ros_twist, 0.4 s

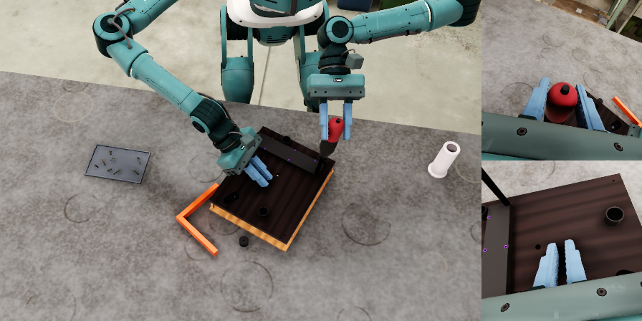R 570 -121 826, 41 59 -70, 82 -57 1, 11. L 587 16 1013, 86 -8 -51, -7 -100 3, 34. Base. Camera 1154 -239 1830, -54 6 -84, 10 100 0

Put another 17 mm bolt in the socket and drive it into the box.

right_twist: {linear: {x: 0.000, y: 0.000, z: 0.000}, angular: {x: 0.00, y: 0.00, z: 0.00}}
right_gripper: {position: 0.011}
left_twist: {linear: {x: 0.000, y: 0.000, z: 0.000}, angular: {x: 0.00, y: 0.00, z: 0.00}}
left_gripper: {position: 0.010}
cmd_vel: {linear: {x: 0.000, y: 0.000}, angular: {z: 0.000}}
